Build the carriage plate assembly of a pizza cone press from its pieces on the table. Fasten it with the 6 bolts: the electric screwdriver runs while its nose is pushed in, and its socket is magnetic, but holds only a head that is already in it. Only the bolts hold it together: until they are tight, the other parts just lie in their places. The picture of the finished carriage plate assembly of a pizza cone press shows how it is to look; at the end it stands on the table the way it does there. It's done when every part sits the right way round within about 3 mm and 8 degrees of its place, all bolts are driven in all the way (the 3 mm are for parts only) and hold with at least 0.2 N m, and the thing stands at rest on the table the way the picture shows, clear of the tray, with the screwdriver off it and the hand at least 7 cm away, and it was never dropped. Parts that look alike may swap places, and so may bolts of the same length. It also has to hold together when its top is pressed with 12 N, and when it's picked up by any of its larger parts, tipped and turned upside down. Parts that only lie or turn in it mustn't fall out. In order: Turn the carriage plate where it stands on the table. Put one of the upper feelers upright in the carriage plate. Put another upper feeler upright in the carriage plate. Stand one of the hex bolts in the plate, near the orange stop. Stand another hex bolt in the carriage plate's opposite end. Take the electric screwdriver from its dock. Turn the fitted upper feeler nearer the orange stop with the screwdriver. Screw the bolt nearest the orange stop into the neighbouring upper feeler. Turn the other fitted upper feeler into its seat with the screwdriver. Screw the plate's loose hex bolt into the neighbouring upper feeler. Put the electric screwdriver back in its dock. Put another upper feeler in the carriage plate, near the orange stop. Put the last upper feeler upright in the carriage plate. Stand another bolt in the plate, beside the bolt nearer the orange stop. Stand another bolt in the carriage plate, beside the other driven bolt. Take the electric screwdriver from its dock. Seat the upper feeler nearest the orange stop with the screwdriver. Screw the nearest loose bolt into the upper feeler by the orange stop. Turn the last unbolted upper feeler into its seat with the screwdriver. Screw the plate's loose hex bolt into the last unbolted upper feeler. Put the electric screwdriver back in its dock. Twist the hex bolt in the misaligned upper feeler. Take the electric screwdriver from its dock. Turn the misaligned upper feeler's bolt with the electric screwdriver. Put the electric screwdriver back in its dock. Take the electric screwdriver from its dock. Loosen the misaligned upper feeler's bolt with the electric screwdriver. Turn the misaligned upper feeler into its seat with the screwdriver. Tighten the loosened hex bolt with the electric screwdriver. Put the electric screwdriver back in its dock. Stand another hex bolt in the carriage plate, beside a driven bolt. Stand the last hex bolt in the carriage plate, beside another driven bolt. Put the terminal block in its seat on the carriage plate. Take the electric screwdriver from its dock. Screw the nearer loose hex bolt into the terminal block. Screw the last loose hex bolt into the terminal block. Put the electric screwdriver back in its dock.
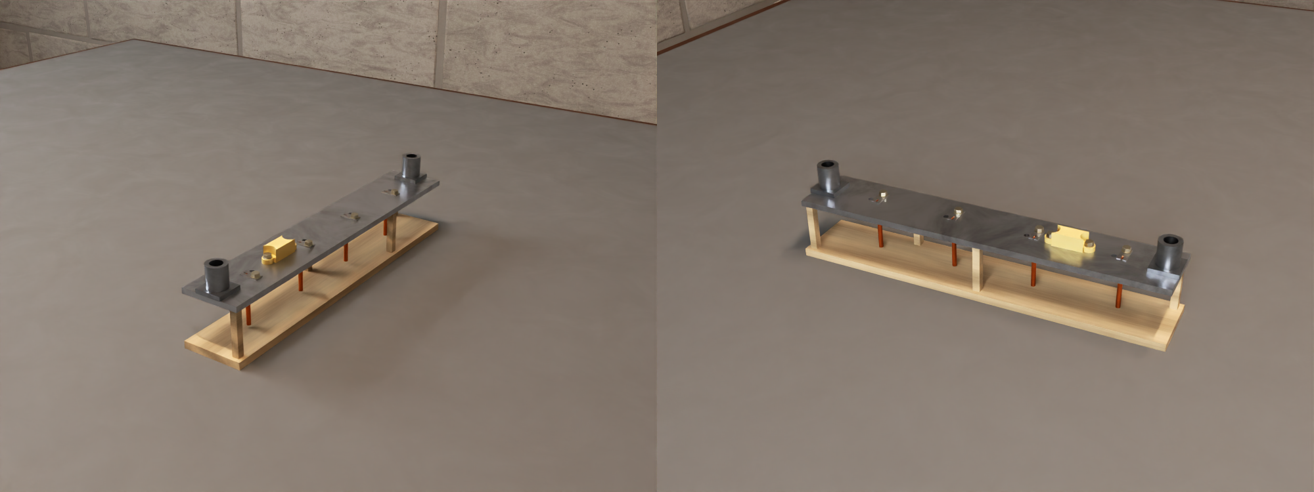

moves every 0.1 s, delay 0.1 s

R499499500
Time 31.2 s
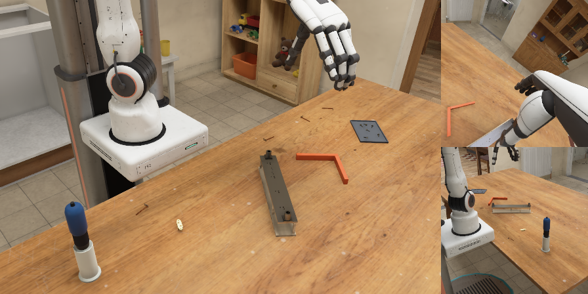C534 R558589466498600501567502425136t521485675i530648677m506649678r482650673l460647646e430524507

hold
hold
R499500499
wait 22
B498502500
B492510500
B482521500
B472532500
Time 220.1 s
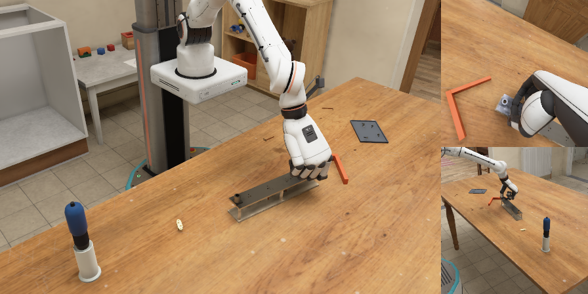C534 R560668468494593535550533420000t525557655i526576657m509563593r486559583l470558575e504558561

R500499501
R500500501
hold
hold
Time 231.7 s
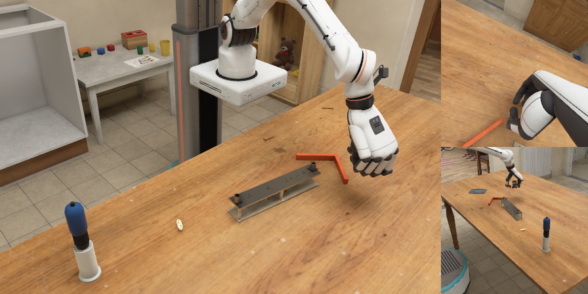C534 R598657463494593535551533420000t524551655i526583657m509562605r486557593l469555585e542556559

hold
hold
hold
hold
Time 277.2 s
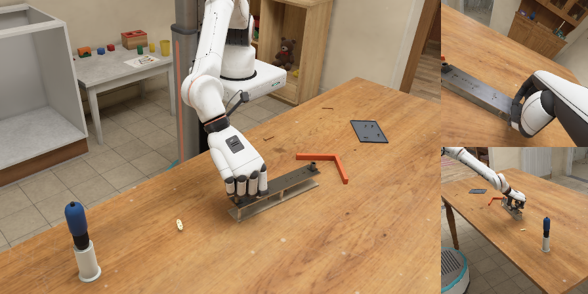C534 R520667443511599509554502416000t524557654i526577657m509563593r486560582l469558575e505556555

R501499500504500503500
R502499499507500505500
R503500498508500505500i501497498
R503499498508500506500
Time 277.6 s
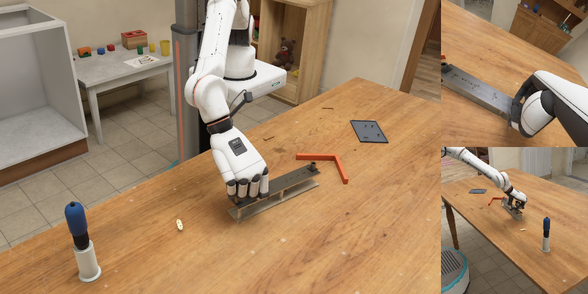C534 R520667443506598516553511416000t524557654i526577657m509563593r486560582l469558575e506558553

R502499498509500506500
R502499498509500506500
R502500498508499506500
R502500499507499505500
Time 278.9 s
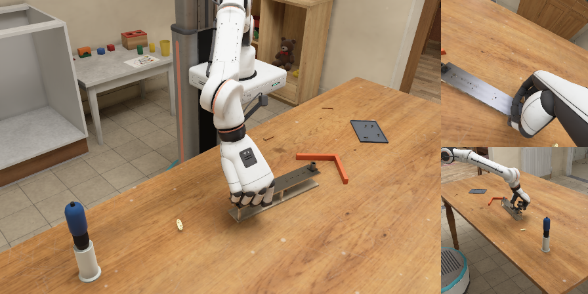C534 R520668442494594535551533420000t524557654i527576657m509563593r486560582l469558575e510568546

hold
Rt501503499i500498499
Rt500501500i500499500
Rt500499500i500501500
hold
R500499501t500498500i500502500
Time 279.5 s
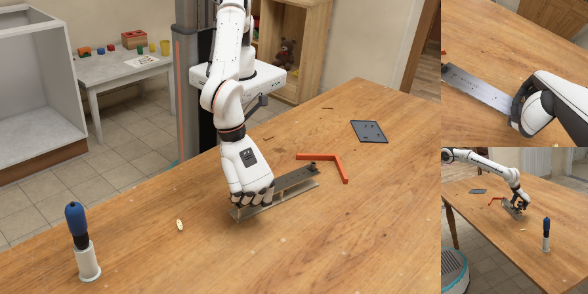C534 R520668442494594535551533420000t524557654i527577657m509563593r486560582l469558575e510568546

Rt500496500i499504500m500500503r500498504l501498503
Ri499504500r500497505l501498505
Rm500500503l500498506
Ri499503500m500500503r500500503l500500502
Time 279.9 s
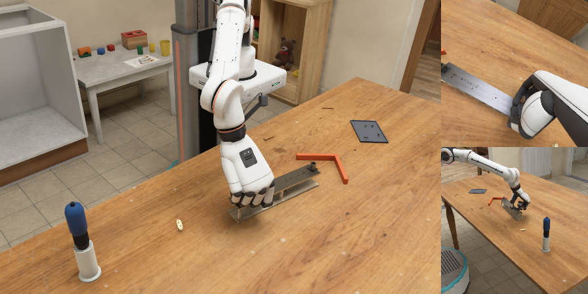C534 R520668442494594535551532420000t524553654i526580656m509563595r486558586l470556578e510568546

Ri500502500m500500503r500500502l500500502
Rm500500503r500500502
Ri500501501m500500503
Rm500499502
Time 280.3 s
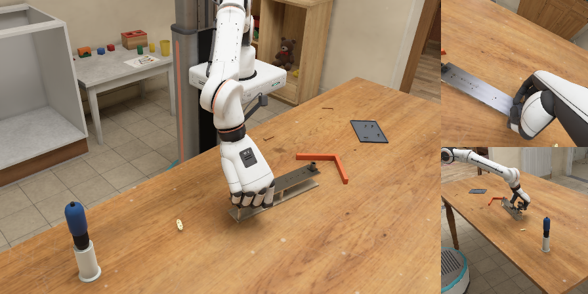C534 R520668442494594534551532420000t524552654i526582656m509563599r486557589l469556582e510568546

Rm500499502
hold
hold
R501497501
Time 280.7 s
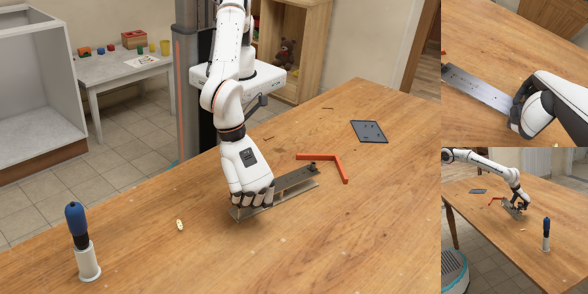C534 R520668442494594534551532420000t524552654i526582656m509562601r486557590l469556582e510568546

R501494501t500499500i499501501
R497491499r500500501
R490490496m499500502r500500502l501500501
R487492495m499500503r500500503l501500502
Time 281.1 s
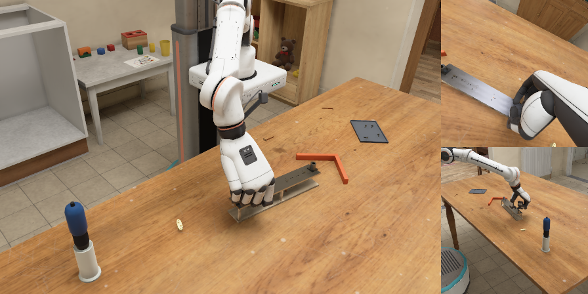C534 R519666442494594534551532420000t524552654i525583657m509562602r486557590l469556582e510568546

R490496496i500500499
R494498497m500500502r500500502
Rl500500501
hold
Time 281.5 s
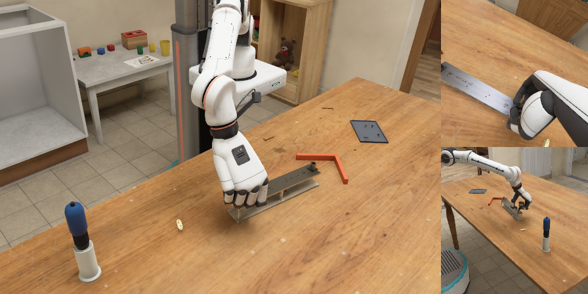C534 R515664439494594535551532420000t524551654i525583657m509561604r486557593l470556584e508571544

Ri500499500
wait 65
Rt500499501
Rt500494506i499505506m500501505r500500502
Rt500479518i496527520m498507532r499498519l501497508
Rt501459522i498548521m497539562r497515555l501500536
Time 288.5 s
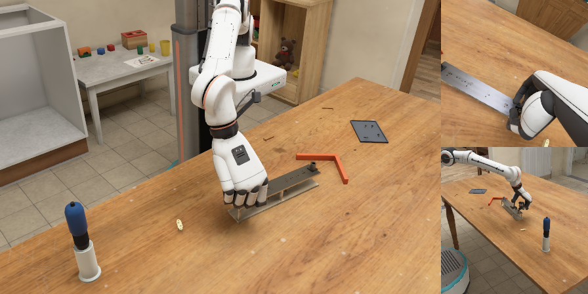C534 R515664440494594535551532420005t524547658i525587661m509561608r486557595l470556585e508571544

Rt498445514i501553511m497572563r493562574l496533564
Rt500457503i504548504m499570537r497593554l488582554
Rt498477498i506524497m499551515l489586522
Rt498491498i505506498m500522500r502528501l495551497
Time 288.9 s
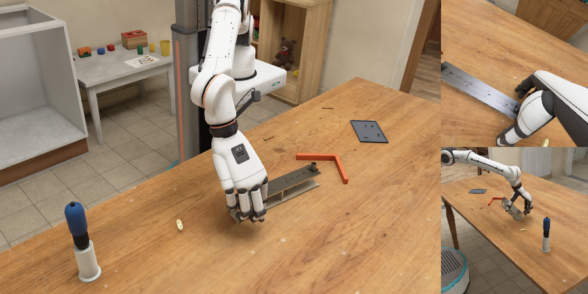C534 R515665440495594534551532420126t523490677i526641679m506633678r481630675l462611656e508571544

Rt498496499m500512500r501509499l501517494
Ri501507498
Rl500504498
Rm500501500l499504498 B498495500
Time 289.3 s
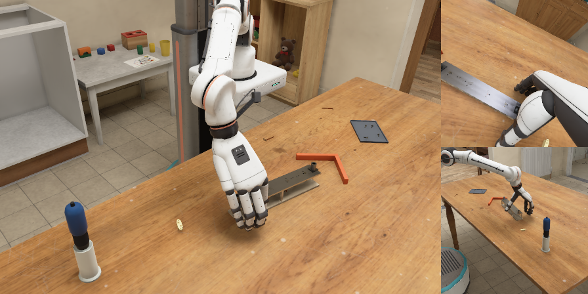C534 R516664439494594534551532420136t521484675i530645678m506649678r482649673l461644648e508571544

B494484500
B489472500
B484460500
R498499501 B481452500
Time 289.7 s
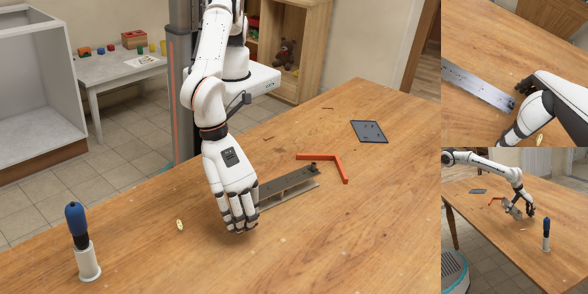C534 R507664436494594534551533420136t521484675i530648677m506649678r483649673l460647646e501571542

B479447501
B478445501
B479445500
B481450500
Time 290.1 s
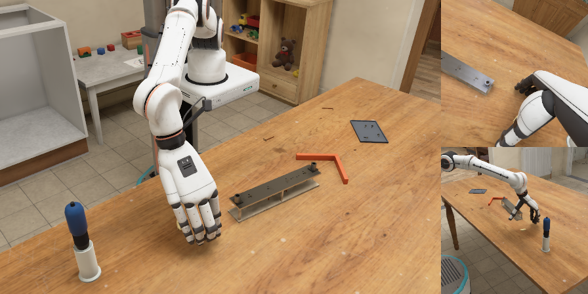C534 R483664427494594534551532420136t521484675i530648677m506649678r483649673l460647646e479571533

B483458500
B487468500
B492479500
R501499501500500501500 B496491500
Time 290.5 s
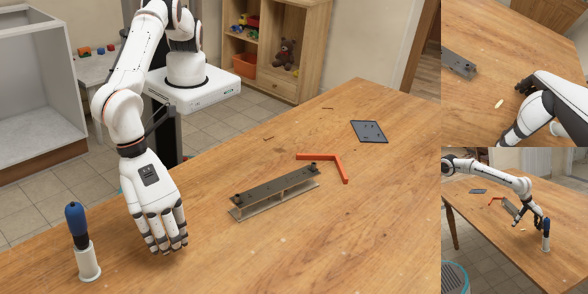C534 R466664420495594535551532420136t521484675i530648677m506649678r483649673l460647646e460571525

R501499501
hold
hold
hold
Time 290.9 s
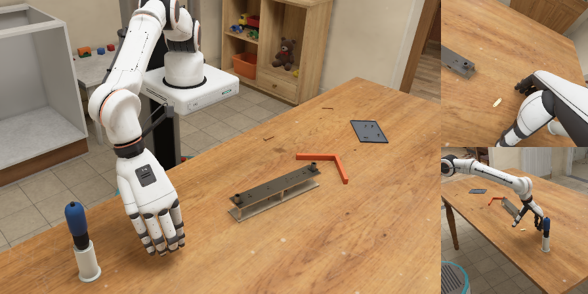C534 R466664419494594535551533420136t521484675i530648677m506649678r483649673l460647646e458571524

hold
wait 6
R500496501
R500493501
R499487500498499500500
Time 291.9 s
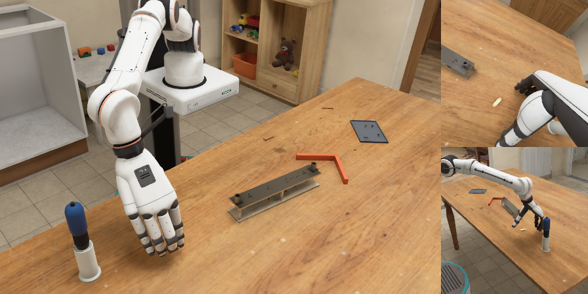C534 R465664419494594535550533420136t521484675i530648677m506649678r483649673l460647646e458571524

R497482500495498501500
R495483499491496503500
R494490498487494504500
R493495498485494505500
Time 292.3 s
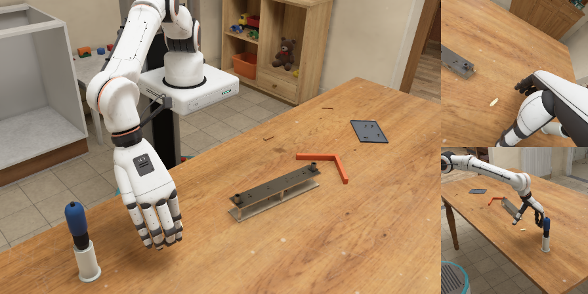C534 R464658418491596527553528420136t521484675i530648677m506649678r483649673l460647646e458565527

R492496499484495506500
R492496499484496507500
R491496499484496508500
R492496499485497509500
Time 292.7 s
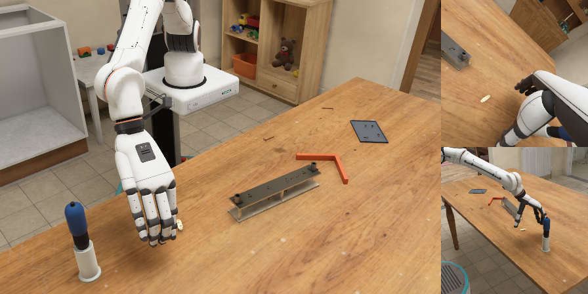C534 R460656416481598504557514419136t521484675i530648677m506649678r483650673l460647646e459554536

R492496498486497510500
R493496498486497512500
R493496498487498512500
R494496498488498513500
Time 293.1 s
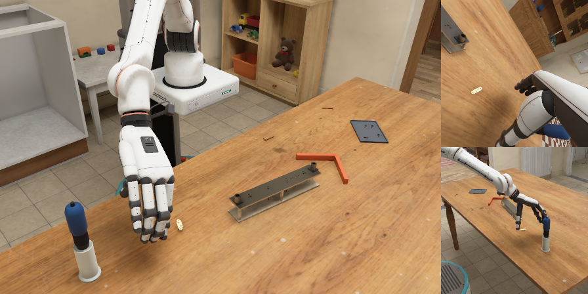C534 R456655413467592481559505420136t521484675i530648677m506649678r483650673l460647646e460546543

R495497498489498514500
R495497499490498515500
R494498500490497515500
R494499499490497515500
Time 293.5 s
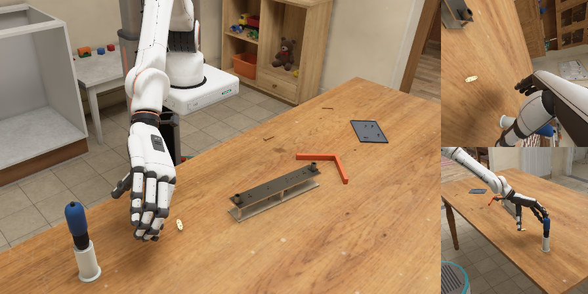C534 R452652411450579465561503421136t521484675i530648677m506649678r483650673l460647646e463543546

R493499499490497515500
R493498499490498515500
R493498498490499515500
R493498497491500516500
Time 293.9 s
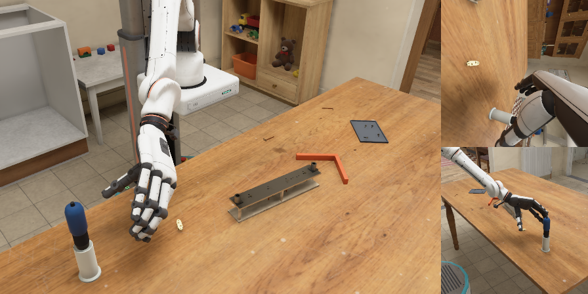C534 R449651409436560452563505422136t521484675i530648677m506649678r483650673l460647646e465543546

R493499497491501516500
R494499498491501516500
R494499498492502516500
R493499497493503516500
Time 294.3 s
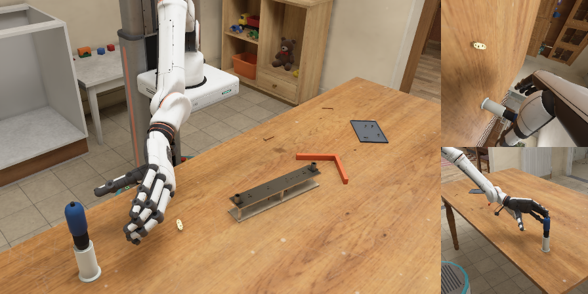C534 R445649407424537446561508421136t521484675i530648677m506649678r483650673l460647646e468546543

R492499495494503515500
R490499492496502511500
R487499490
R488498491
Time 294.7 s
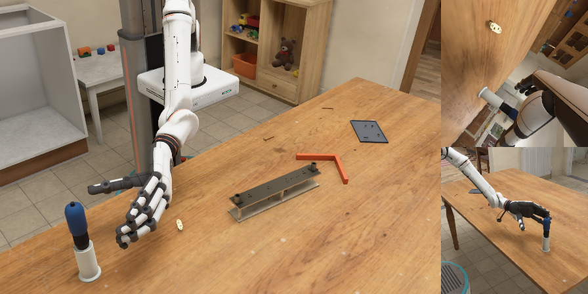C534 R441648405417515446555513418136t521484675i530648677m506649678r483650673l460647646e470552537

R491498495
hold
R499499501
hold
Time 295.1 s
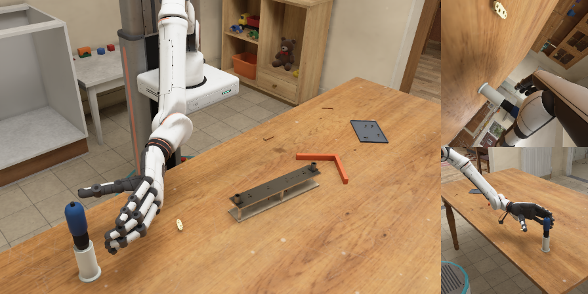C534 R437648402417515447555514418136t521484675i530648677m506649678r483650673l460647646e468554535

hold
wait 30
R498499500
R495499498
R489500493
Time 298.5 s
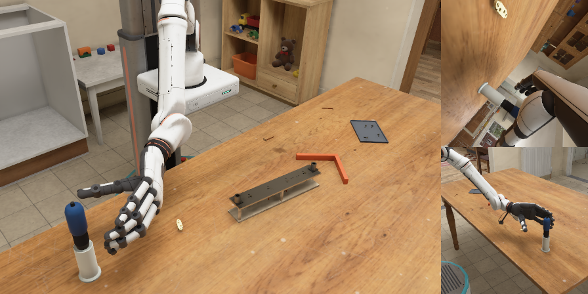C534 R437648401417515446555514418136t521484675i530648677m506649678r483650673l460647646e468554535

R482501487
R477502484
R474500483
R474499484
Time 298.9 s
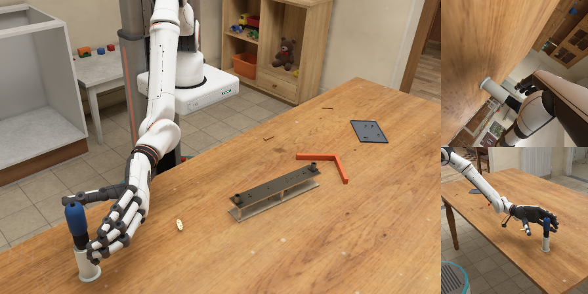C534 R429649395417515447555514418136t521484675i530648677m506649678r483650673l460647646e464558532

R478499487
R484499489
R487499491
R489500492
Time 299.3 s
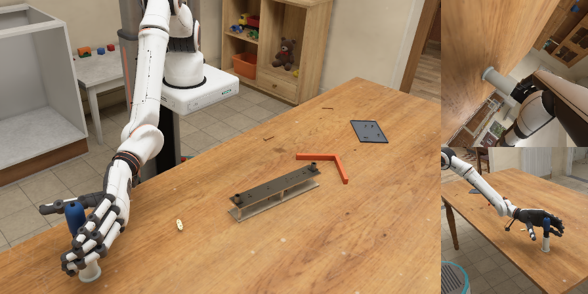C534 R420649388417514447555514418136t521484675i530648677m506649678r483650673l460647646e460562529

R489500492
R488499491
R488500491
R491499492
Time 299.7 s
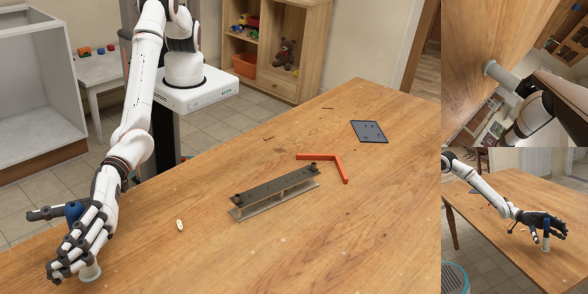C534 R414650384417515447555514418136t521484675i530648677m506649678r483650673l460647646e457566527

R494500495
R497499498
hold
hold
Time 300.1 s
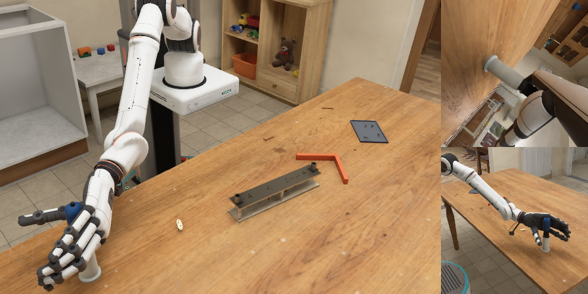C534 R412650382417515447555514418136t521484675i530648677m506649678r483650673l460647646e456569526

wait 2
Rt500501500i500497501
Rt506518504i500462503m500482500r500495501
Rt516546503i499418479m501436483r500462499l502480508
Rt521579488i499414435m502415448r502409462l506434504
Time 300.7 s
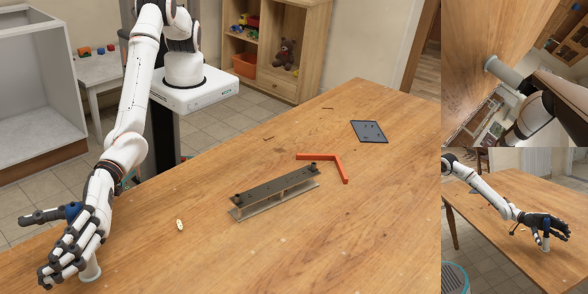C534 R412650382417515446555514418131t523489676i530637680m506645678r483649673l460647646e456569526

Rt519582473i500454417m502434421r503413426l510407467
Rt510555473i500493442r503450420l507432430
Rt506526482i500505476m500496467r501492453l501474432
R499499502500499500500t503508490i500505490m500501488l499502464
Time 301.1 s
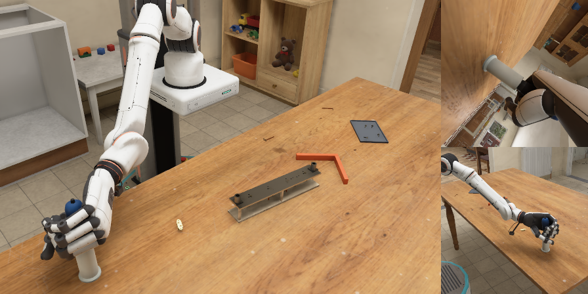C534 R412650381417515447555513418000t546580657i529556600m508556604r485551604l469551615e456569526

Rt502505494i500504492m500501490r500501493l499503488
R501499503t496505494i500505492m500502490r500501492l499505489
R501498503t499504498i500504492m500503490r500502492l499506488
R501496503i500505491m500504489r500503491l499507487
